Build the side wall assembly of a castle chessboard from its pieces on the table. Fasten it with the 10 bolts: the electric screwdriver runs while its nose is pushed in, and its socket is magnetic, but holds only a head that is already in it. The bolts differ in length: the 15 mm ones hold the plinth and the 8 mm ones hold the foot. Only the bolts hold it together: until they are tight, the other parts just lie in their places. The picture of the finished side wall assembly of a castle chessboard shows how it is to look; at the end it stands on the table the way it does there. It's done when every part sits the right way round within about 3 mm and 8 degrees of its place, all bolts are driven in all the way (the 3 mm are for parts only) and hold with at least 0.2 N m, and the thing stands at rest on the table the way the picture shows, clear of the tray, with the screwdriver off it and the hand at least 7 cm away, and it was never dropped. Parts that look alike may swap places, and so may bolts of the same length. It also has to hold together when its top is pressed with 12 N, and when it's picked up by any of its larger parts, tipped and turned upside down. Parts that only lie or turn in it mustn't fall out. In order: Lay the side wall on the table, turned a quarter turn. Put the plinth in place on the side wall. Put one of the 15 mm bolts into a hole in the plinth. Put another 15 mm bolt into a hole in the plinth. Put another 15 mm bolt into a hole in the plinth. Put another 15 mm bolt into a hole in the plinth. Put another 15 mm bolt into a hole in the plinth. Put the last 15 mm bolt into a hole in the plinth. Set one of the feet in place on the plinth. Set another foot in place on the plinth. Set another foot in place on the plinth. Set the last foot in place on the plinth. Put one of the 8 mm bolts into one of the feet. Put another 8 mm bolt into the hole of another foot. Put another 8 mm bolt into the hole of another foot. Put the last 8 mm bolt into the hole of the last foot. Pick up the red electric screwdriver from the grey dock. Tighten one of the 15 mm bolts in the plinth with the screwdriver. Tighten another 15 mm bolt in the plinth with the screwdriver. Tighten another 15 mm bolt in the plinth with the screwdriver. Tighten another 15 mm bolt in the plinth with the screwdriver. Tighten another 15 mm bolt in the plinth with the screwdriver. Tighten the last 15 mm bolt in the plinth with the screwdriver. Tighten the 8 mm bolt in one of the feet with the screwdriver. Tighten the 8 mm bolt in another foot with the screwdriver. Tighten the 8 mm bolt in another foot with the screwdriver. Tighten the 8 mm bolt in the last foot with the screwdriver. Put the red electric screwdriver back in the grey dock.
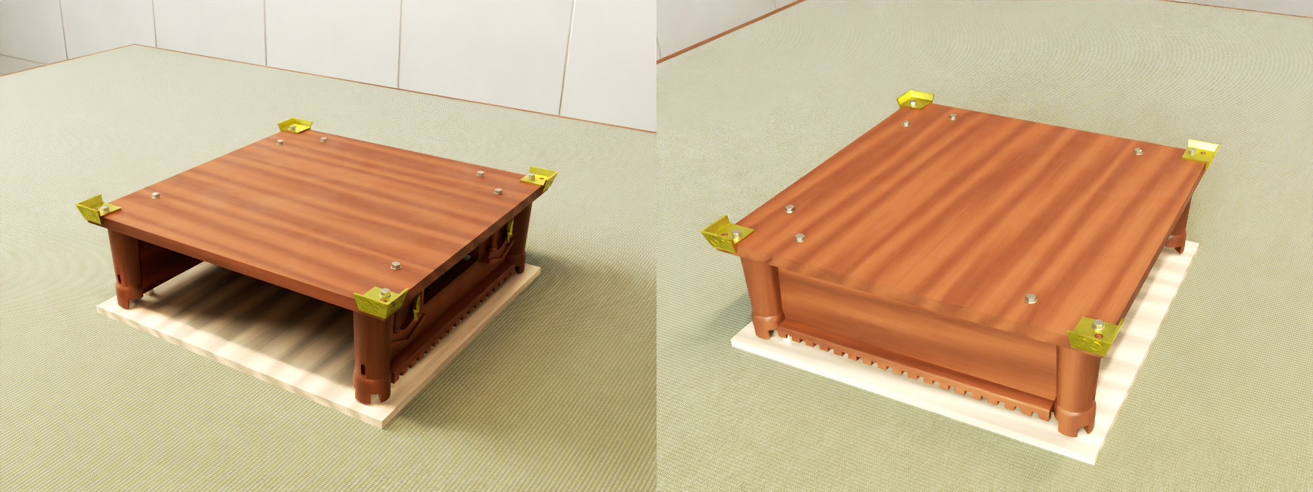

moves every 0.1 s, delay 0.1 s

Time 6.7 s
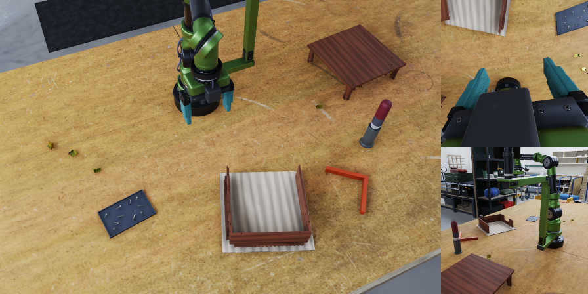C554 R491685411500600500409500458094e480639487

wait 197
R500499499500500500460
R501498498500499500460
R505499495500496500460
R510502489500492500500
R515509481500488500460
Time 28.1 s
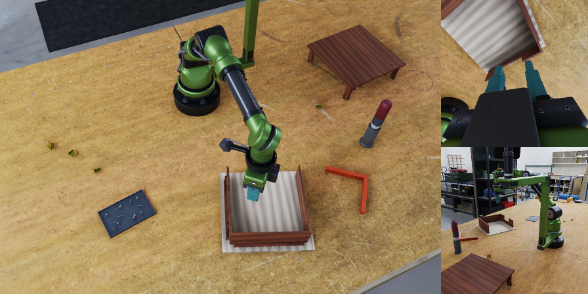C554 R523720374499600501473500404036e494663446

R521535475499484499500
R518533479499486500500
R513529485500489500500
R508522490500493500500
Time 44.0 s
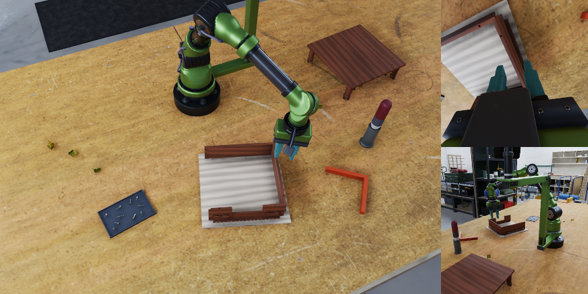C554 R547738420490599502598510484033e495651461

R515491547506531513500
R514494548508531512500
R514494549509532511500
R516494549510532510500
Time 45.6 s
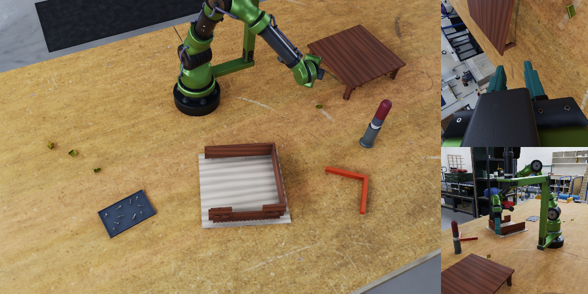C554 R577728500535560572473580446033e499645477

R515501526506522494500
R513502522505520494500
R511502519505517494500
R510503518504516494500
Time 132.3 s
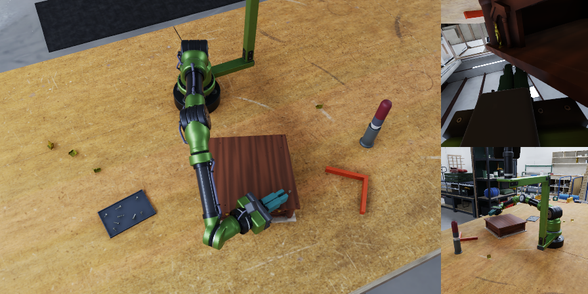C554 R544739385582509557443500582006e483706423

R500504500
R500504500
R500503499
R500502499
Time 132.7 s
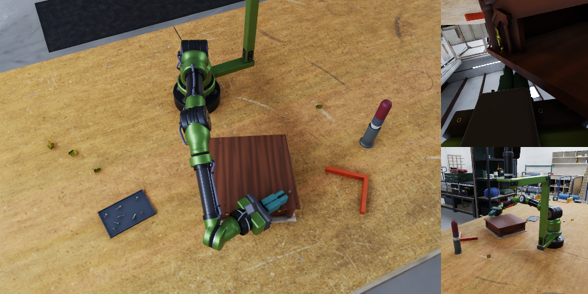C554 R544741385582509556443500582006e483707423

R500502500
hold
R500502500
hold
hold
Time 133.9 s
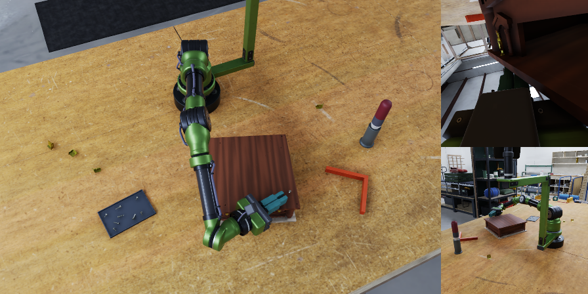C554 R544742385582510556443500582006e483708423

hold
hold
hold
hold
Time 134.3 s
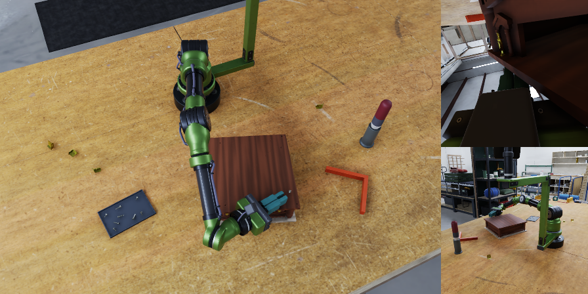C554 R544742385582510556443500582006e483708423

hold
hold
R500501501
hold
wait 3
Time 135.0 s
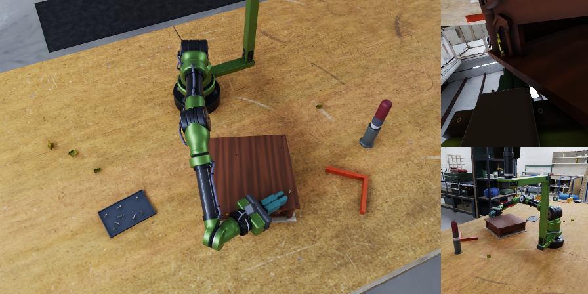C554 R544742385582510556444501583006e483708423

hold
R500501500
R500502500
R500502500501500500514
R500502500501500500504
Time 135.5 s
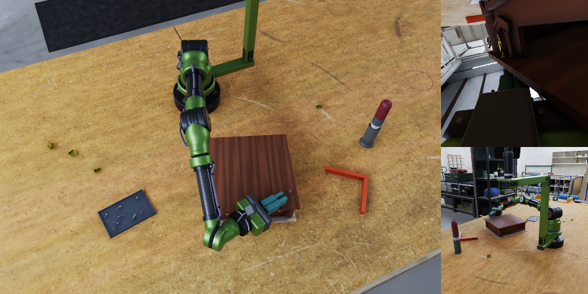C554 R544743385582509556443500582006e483708423

R500500500
R500498500
R500494500500500500516
R499491500
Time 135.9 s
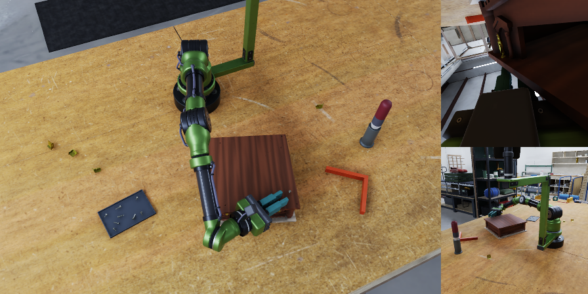C554 R544742385582509557443499582010e483709423

R498488499
R497486497
R496488497
R497492498
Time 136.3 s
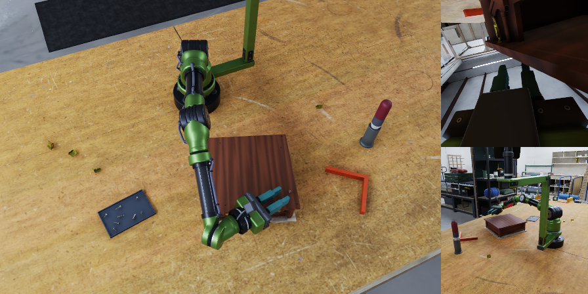C554 R543737384582509556443499582024e482706423

R498496499
hold
hold
hold
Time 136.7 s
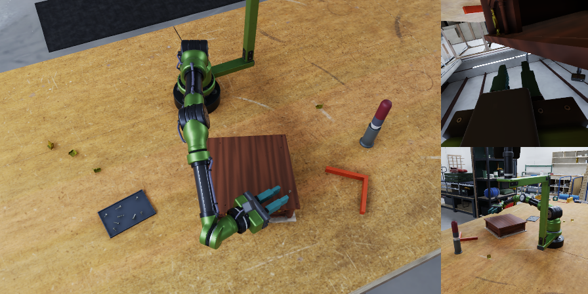C554 R542735383582509556443499582024e482705423

hold
hold
hold
hold
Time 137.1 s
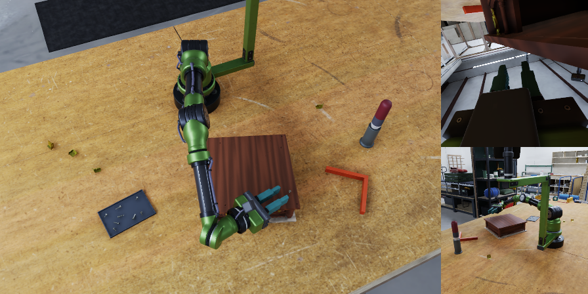C554 R543735384582509556443499582024e482705423

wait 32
R499499499
R498497499499501501500
R493495499498506503500
R486494498497511505500
R476496496496517508500
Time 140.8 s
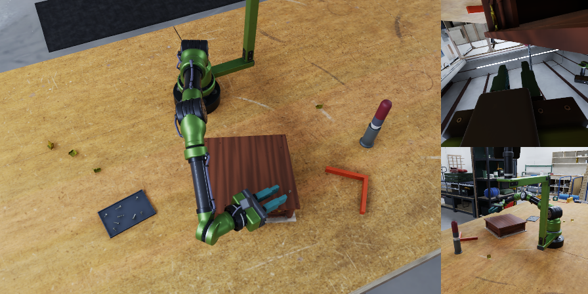C554 R540734383585512551448500586024e480700424

R468499495496523510500
R462502494497527513500
R458505494497528514500e496449531
R456507494498529515500
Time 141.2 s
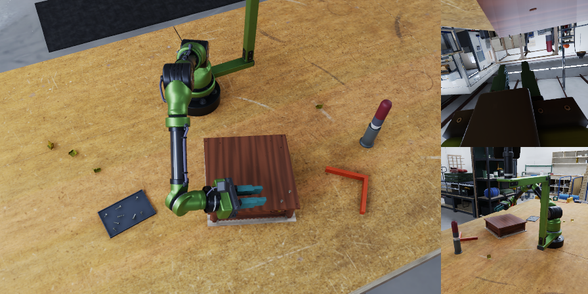C554 R526734381594529518482499598024e473677433

R456508495500529515500
R456509495503529515500
R455511495504529515500
R454511495505529514500
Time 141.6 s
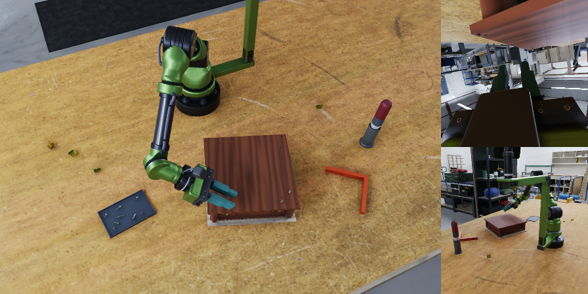C554 R507737378584550478526499597024e474660447

R452511496506529513500
R451511498508529513500
R452512499510529512500
R452513499511529511500
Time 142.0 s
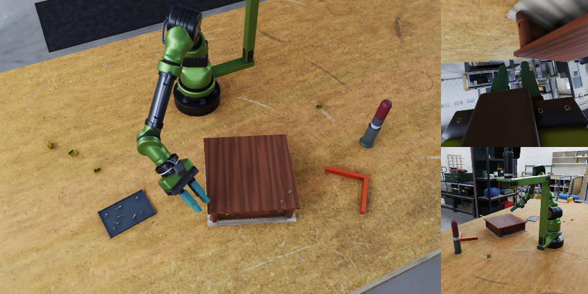C554 R486742376556567452565499576024e477652456

R451514499512530510500
R451514500512530508500
R451514502513529507500
R452515502514529505500
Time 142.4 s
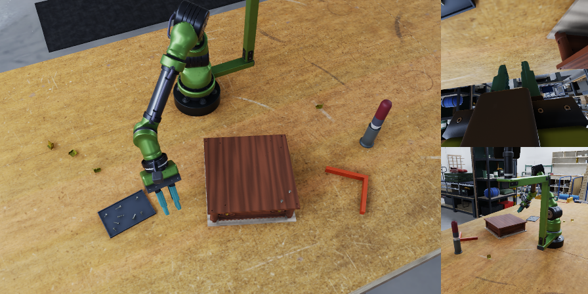C554 R464748376524582448591499540024e481651458

R454517502515530503500
R456518502514529502500
R458519503513527501500
R465519503511523500500
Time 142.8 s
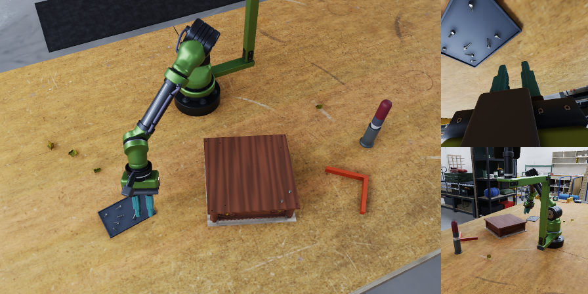C554 R444755377500592462600500498024e487658449

R475518503509517499500
R486513503505511499500
R493508502502505500500
R498503500501502500500
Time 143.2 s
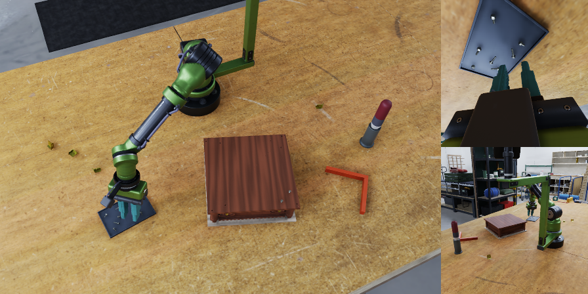C554 R435762378493596473597500476024e488668440

R500501500
hold
hold
hold
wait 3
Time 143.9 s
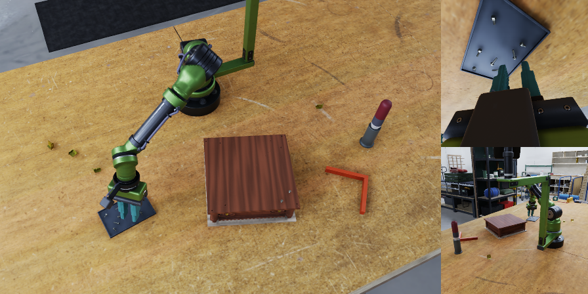C554 R435762378493596474597500475024e488669439

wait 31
R500500500500500500487
R500502499
R500503498
R501505498500499500500
R501506498
R500506498499499500500
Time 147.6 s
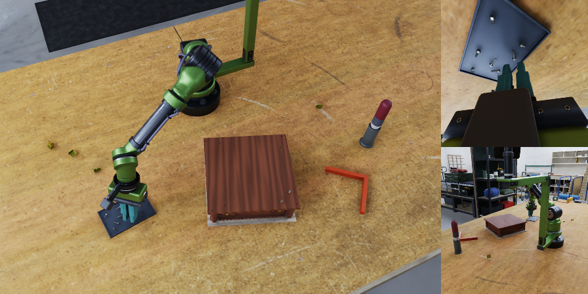C554 R435764377493596474597500476011e488670439

R500505498
R500505499
R500504499
R500504500
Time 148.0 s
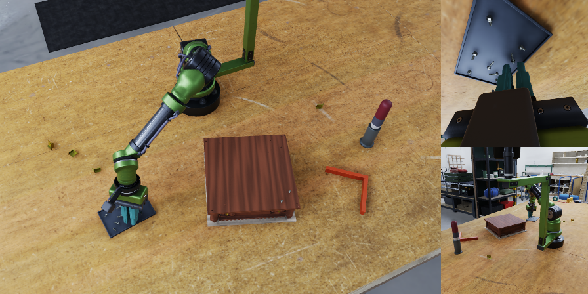C554 R435766377493596473597500477011e488671438

R500504500
R500503501
R500503500
hold
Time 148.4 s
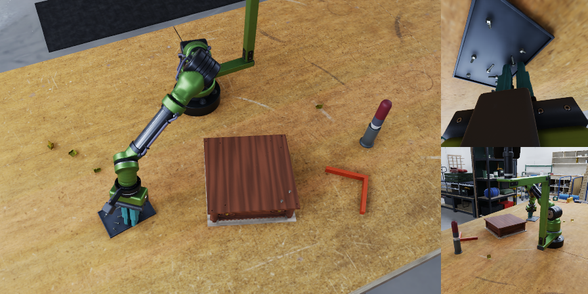C554 R435768377493596473597500477011e487672437

R500502500
R500502500501500500489
hold
hold
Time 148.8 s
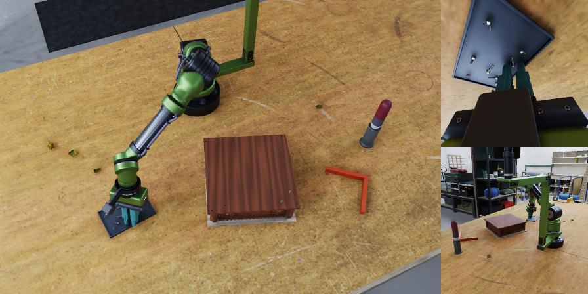C554 R435768377494596474597500477011e487672437

hold
hold
hold
hold
hold
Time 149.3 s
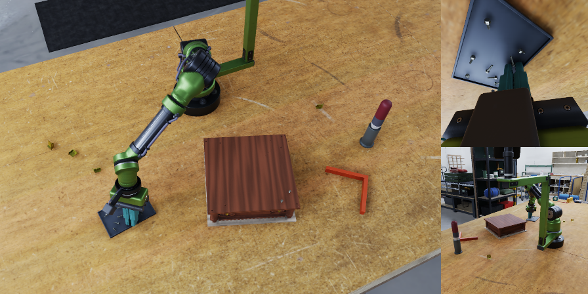C554 R435768376494596474597500477006e487672437

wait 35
R499501501
R499499501
R499496501
R501489500
R502481500500499500500
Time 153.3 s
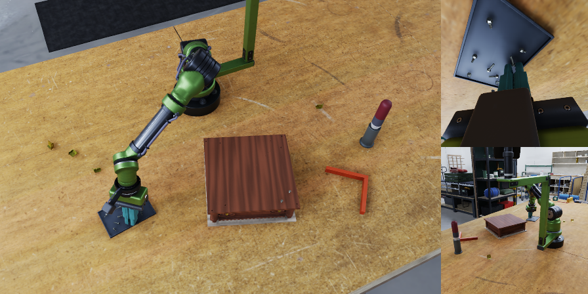C554 R435767377493596474597500476006e487672437

R503471501501498500500
R505463503502496500500
R512459506504492500500
R519461509507486500500
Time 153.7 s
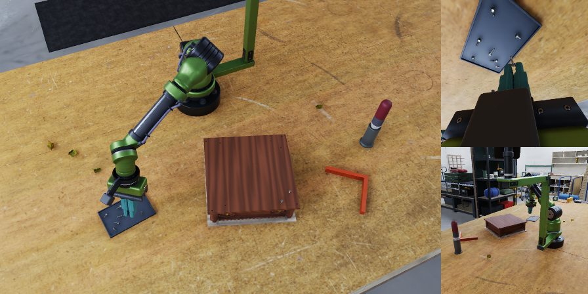C554 R437753378494597475598501481006e489666442

R528468515511479500500
R536477521514474499500
R539486525516470499500
R539491528516469498500
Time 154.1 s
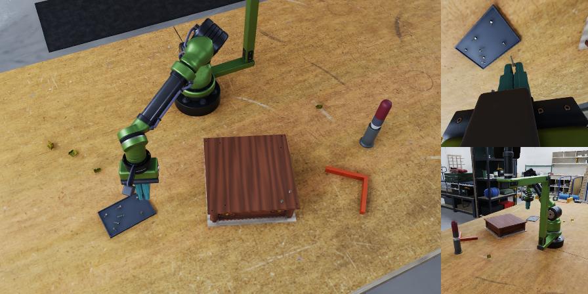C554 R450740385500600491599501514006e492658450

R536494529516468498500
R534496530516468498500
R533497531516468497500
R530497532517469497500
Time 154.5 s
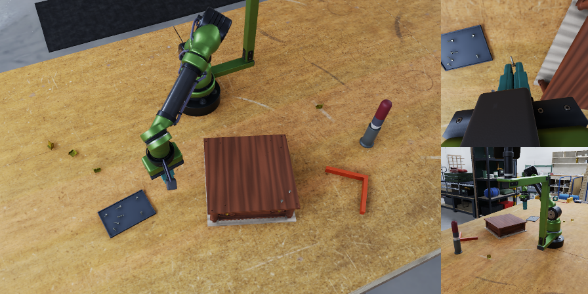C554 R465738398501599514582491557006e494654456

R525496532517469497500
R521495532517469497500
R518494532517469497500
R516493530517469496500
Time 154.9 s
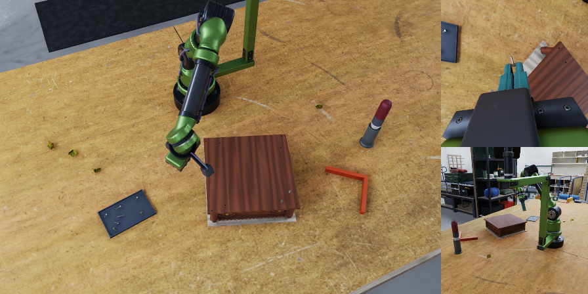C554 R475735412492593537548471583006e496652460

R513492529518469496500
R511491529518470497500
R510489526518470497500
R508488524519470497500
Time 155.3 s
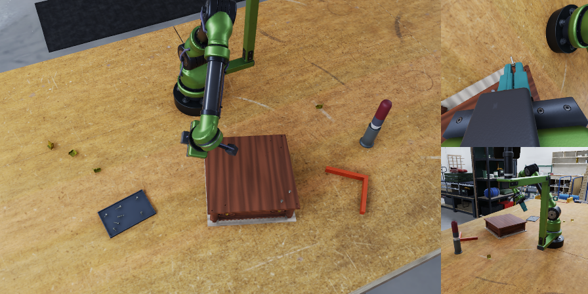C554 R480731424476582552507448585006e498650463

R505487522520471497500
R504486520520472498500
R503485516520472498500
R502485514520472498500
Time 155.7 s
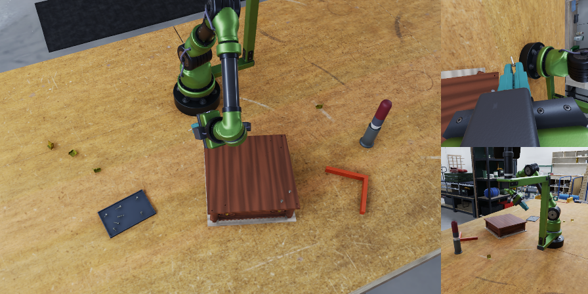C554 R482725433453566558472426561006e500649467

R501485512521472499500
R501485509521472500500
R503485506521473501500
R504485503521473502500
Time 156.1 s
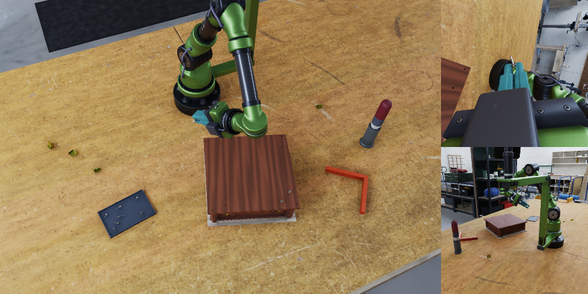C554 R483719438430549552454414520006e503648470

R505485500522473502500
R506485498522473503500
R508485496522474505500
R510486495521474506500
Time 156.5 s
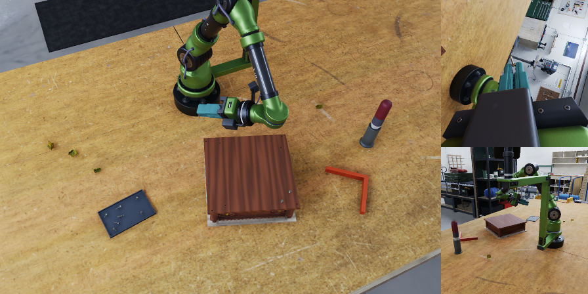C554 R485712438411532532459413473006e507648475

R512488493521474507500
R515489492521473508500
R519489491521474510500
R519491492517477509500
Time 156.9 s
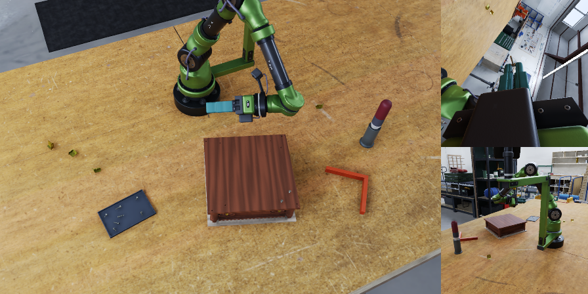C554 R491707435401515501488425435006e510648480

R511495496510487506500
R503499499503496502500
R500500500
hold
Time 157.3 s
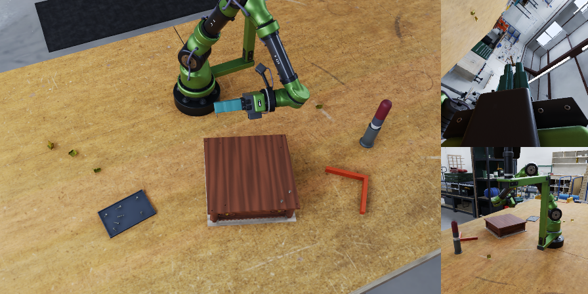C554 R495705433401508486505433426006e512648484

R500500500500500500500
R508498497505492504500
R521496494513482509500
R532495493517475513500
R537496494516473515500
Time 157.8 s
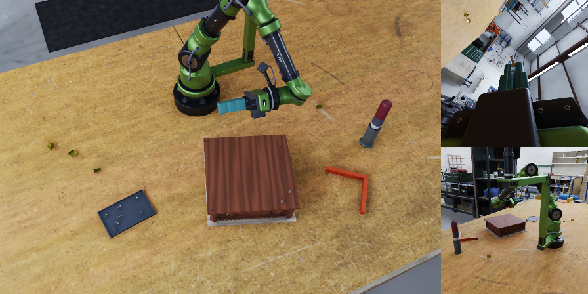C554 R500704432404504474519441422006e514648486

R541500498515473516500
R544505501514473517500e508503508
R546512504511474516500e509505501
R545518507509475516500
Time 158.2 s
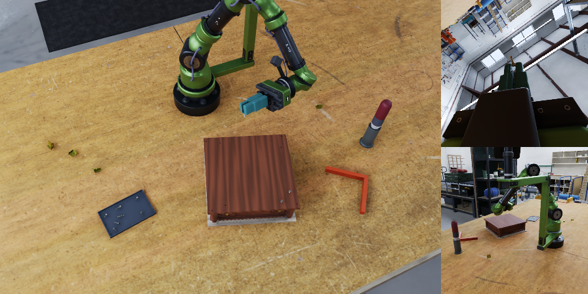C554 R517704431422493437562468428006e517649491

R541527510508478514500e520513498
R535536511506482512500
R524542508503487508500
R515546506502492504500e531530490
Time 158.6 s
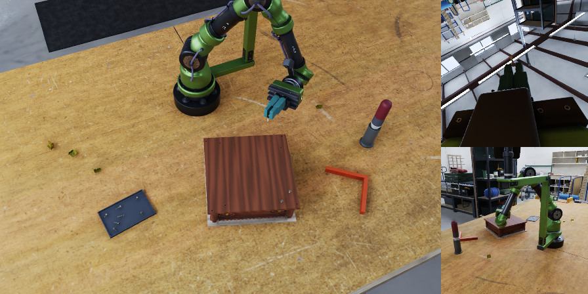C554 R535715436449487415586492450006e526655491

R507543503502496502500
R502535500
R500523499
R500513500500500500500
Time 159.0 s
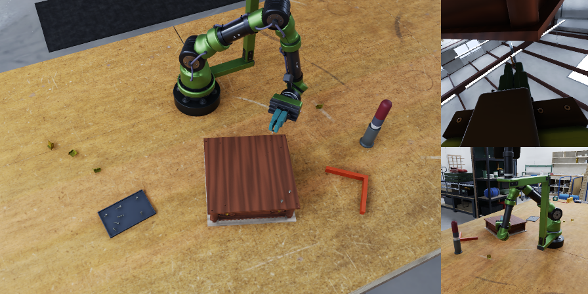C554 R539733437457486411590497457006e538668487

hold
R500501500
R500500500
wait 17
R500501501
R501502501
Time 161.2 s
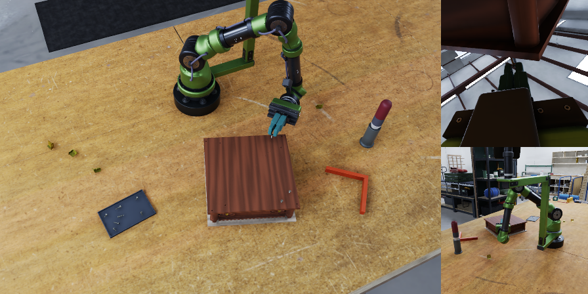C554 R539737437457486411590497457006e540671487

R501504502
R500505501
R499505500
R499504499
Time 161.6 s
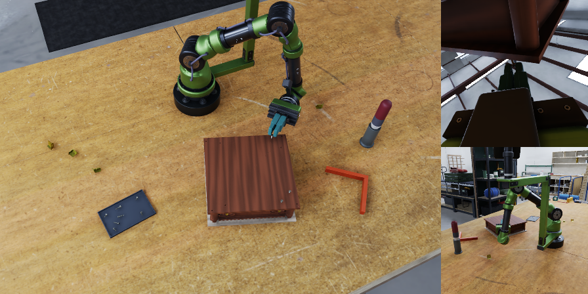C554 R539738438457486411590497457006e541672487

R499504500
R500504500
R500503500
R500503500
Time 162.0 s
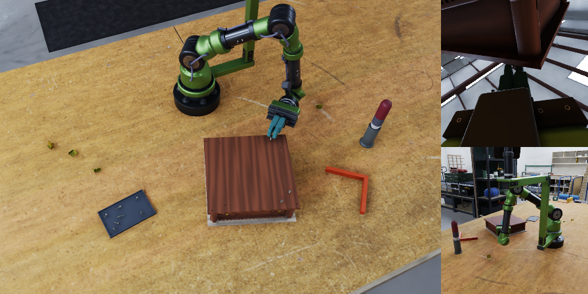C554 R539740438457486411590497457006e542673486

R500503500
R500503500
R500502500
R500502500
